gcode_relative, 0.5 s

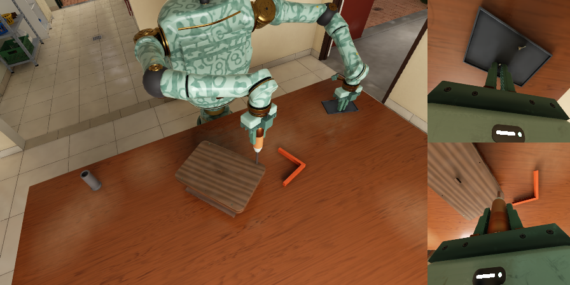R 530 -23 246, 0 0 -100, -27 96 0, 34. L 371 540 15, 0 0 -100, 7 100 0, 9. Base. Camera 988 -295 840, -64 17 -75, 37 92 -11

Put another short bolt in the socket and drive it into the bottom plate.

T1 G91 G1 X0.0 Y0.4 Z-1.8 A0.0 B0.0 C0.0 S24.4
T2 G91 G1 X3.1 Y-0.7 Z-0.1 A0.0 B0.0 C0.0 S9.5
